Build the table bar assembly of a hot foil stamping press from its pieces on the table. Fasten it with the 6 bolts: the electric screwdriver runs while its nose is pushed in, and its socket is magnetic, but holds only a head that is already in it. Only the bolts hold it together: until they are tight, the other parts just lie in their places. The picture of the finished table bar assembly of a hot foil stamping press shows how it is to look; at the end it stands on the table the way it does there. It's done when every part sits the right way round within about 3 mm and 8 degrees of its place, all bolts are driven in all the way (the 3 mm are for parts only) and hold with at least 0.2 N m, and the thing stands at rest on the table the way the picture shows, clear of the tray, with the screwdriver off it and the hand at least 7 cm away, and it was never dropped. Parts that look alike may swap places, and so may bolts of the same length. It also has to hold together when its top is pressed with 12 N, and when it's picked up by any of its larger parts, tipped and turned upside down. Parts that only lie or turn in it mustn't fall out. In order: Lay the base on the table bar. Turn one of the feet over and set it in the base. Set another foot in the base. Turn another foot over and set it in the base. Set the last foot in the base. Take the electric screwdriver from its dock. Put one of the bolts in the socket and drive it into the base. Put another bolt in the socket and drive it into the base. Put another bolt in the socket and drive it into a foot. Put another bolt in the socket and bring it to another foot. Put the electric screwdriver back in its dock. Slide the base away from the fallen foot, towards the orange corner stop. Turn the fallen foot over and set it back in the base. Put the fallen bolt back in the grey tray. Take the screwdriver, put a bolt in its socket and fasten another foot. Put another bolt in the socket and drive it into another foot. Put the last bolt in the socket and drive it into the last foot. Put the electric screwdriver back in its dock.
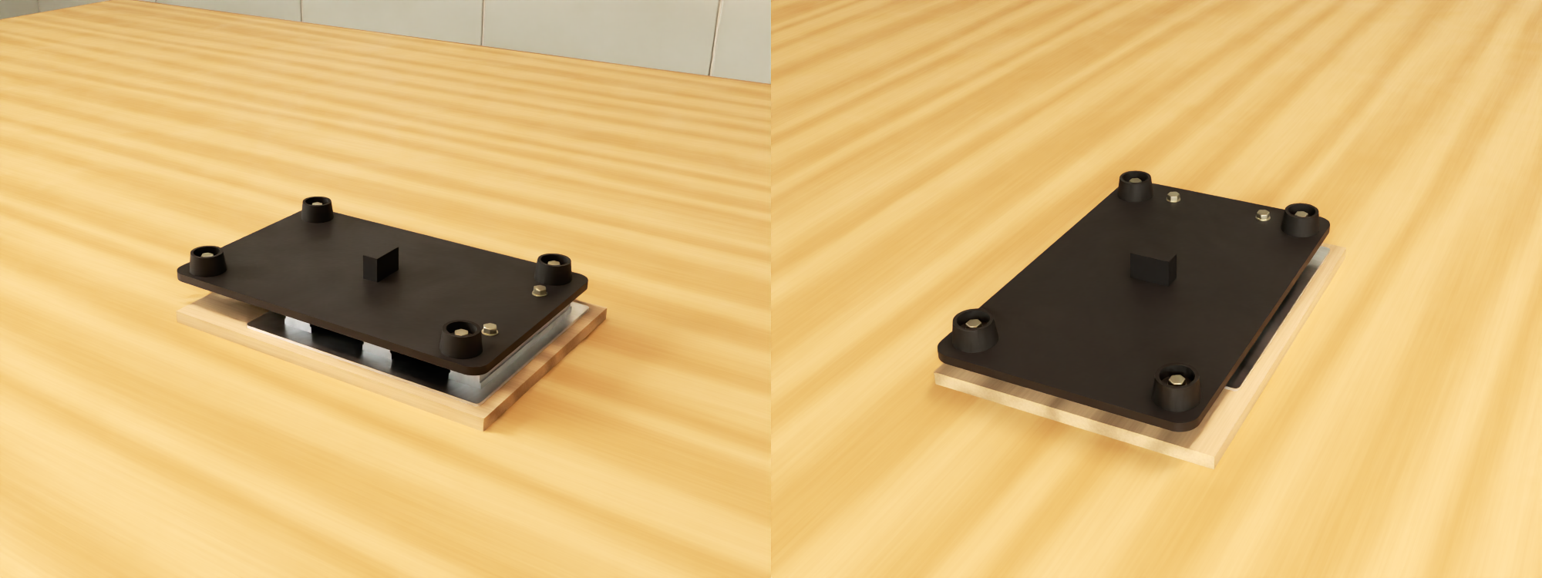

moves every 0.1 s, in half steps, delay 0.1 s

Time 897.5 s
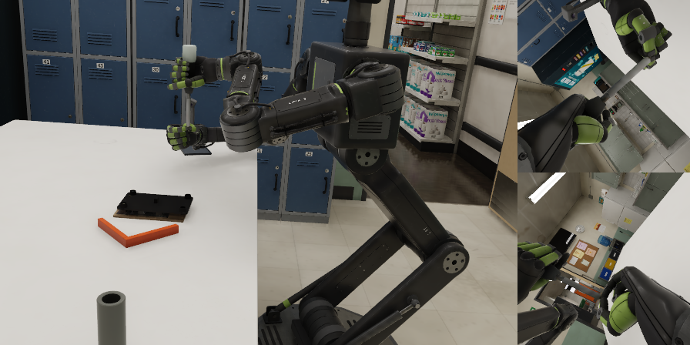C518 R458584595549472417414500449000t518541606i519554607m507544565r490542558l478541552e522601683 L444549587419506442556483419000t535437603i520463569m505464569r491469566l478471564e498563525

hold
Rm500500499r499501499
Rm500500499l500501499
Ll499488483
L504498497
L506500497
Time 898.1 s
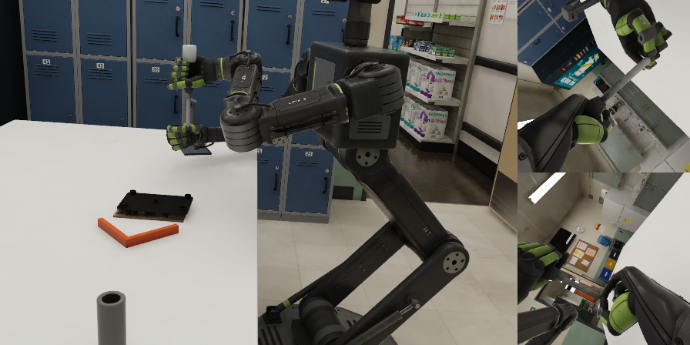C518 R458584595549472417414500449000t518541606i519554607m507545563r489543556l478542551e522601683 L444549587419506442556483419000t535437603i520463569m505464569r491469566l478471564e498563525

L506502499498500502500m500491486r498489484
L504504497
L504506497498500502500i501493489l499488483
L504506497
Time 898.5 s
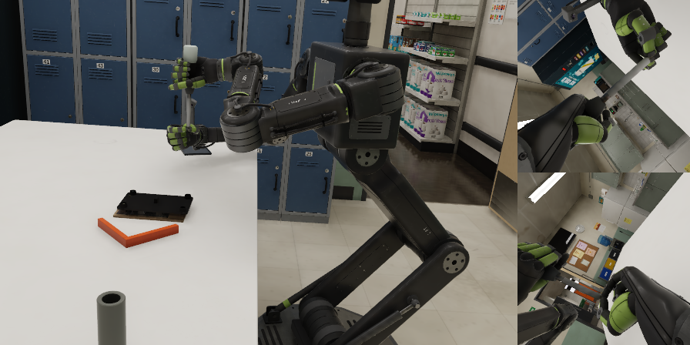C518 R459584595549472417414500449000t518541606i519554607m507545563r489543556l478542551e522601683 L445550587419506442557483419000t535437603i520463569m505464569r491469566l478471564e498563525

Lr499489484
L502504498m501491487
L502502498
L502496498498500500500
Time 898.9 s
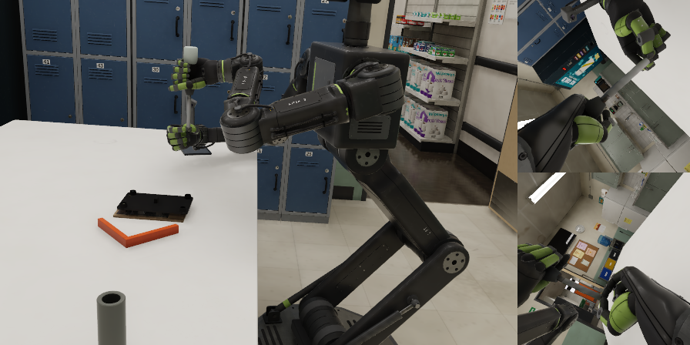C518 R459584595548472417414500449000t518541606i519554608m507545563r489543556l478542551e522601683 L445550587419505442557484419000t535437603i520463569m505464569r491469566l478471564e498564525

L502492498500500500500
L502494498
L504494497
L504494497498500500500r500489484
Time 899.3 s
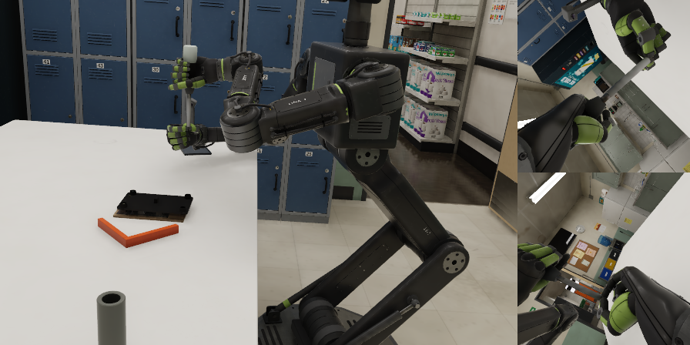C518 R458584595549472417414500449000t518541606i519553608m507545563r489543556l478542551e522601684 L444550587419506442557484419000t535437603i520463569m506464569r491469566l478471564e498564525

hold
hold
Lm500491486
Rt503514490i502487491
